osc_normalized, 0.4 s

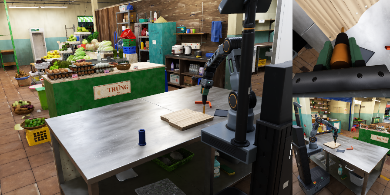R 460 -123 956, 8 18 -98, 91 -42 0, 32. Base. Camera -700 1111 1415, 81 -51 -28, -54 -84 -4

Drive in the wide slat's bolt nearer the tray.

[-0.005, 0.004, -0.036, 0.000, 0.000, 0.000, 1.00, 0.000, 0.000, 0.000]
